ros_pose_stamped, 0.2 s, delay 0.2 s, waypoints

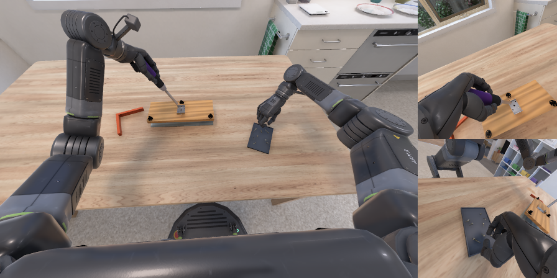R 492 -296 36, -17 -5 -98, -44 90 3, 2, tips 17 34 106, 18 59 108, 6 43 74, -10 40 66, -22 39 60. L 606 174 221, -8 -33 -94, -100 1 9, 22, tips 20 -28 124, 25 -65 126, 5 -64 125, -10 -43 56, -22 -42 51. Base. Head -3 53. Camera 111 -5 554, 53 -4 -85, -6 -100 0
right_pose: {position: {x: 0.4921, y: -0.2956, z: 0.0356}, orientation: {x: 0.224, y: -0.971, z: 0.005, w: 0.088}}
right_gripper: {position: 0.0019}
right_thumb: {thumb_x: 0.0173, thumb_y: 0.0343, thumb_z: 0.1064}
right_index: {index_x: 0.0184, index_y: 0.0591, index_z: 0.1081}
right_middle: {middle_x: 0.0064, middle_y: 0.0433, middle_z: 0.0745}
right_ring: {ring_x: -0.0096, ring_y: 0.0399, ring_z: 0.0662}
right_little: {little_x: -0.0215, little_y: 0.0391, little_z: 0.0598}
left_pose: {position: {x: 0.6062, y: 0.1741, z: 0.2213}, orientation: {x: 0.696, y: -0.696, z: 0.090, w: 0.151}}
left_gripper: {position: 0.0219}
left_thumb: {thumb_x: 0.0205, thumb_y: -0.0277, thumb_z: 0.1240}
left_index: {index_x: 0.0245, index_y: -0.0653, index_z: 0.1256}
left_middle: {middle_x: 0.0054, middle_y: -0.0639, middle_z: 0.1248}
left_ring: {ring_x: -0.0102, ring_y: -0.0430, ring_z: 0.0564}
left_little: {little_x: -0.0217, little_y: -0.0415, little_z: 0.0510}
base: {forward: 0.0000, left: 0.0000, turn_left: 0.000}
head: {pan: -0.059, tilt: 0.922}

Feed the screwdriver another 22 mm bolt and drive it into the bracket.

right_pose: {position: {x: 0.4922, y: -0.2957, z: 0.0355}, orientation: {x: 0.297, y: -0.951, z: 0.010, w: 0.088}}
right_gripper: {position: 0.0016}
right_thumb: {thumb_x: 0.0171, thumb_y: 0.0346, thumb_z: 0.1058}
right_index: {index_x: 0.0183, index_y: 0.0594, index_z: 0.1085}
right_middle: {middle_x: 0.0064, middle_y: 0.0434, middle_z: 0.0747}
right_ring: {ring_x: -0.0096, ring_y: 0.0400, ring_z: 0.0666}
right_little: {little_x: -0.0214, little_y: 0.0394, little_z: 0.0591}
left_pose: {position: {x: 0.6060, y: 0.1746, z: 0.2220}, orientation: {x: 0.697, y: -0.696, z: 0.089, w: 0.150}}
left_gripper: {position: 0.0063}
left_thumb: {thumb_x: 0.0197, thumb_y: -0.0506, thumb_z: 0.1168}
left_index: {index_x: 0.0217, index_y: -0.0508, index_z: 0.1213}
left_middle: {middle_x: 0.0058, middle_y: -0.0529, middle_z: 0.1204}
left_ring: {ring_x: -0.0100, ring_y: -0.0414, ring_z: 0.0567}
left_little: {little_x: -0.0212, little_y: -0.0410, little_z: 0.0513}
base: {forward: -0.0005, left: 0.0003, turn_left: 0.001}
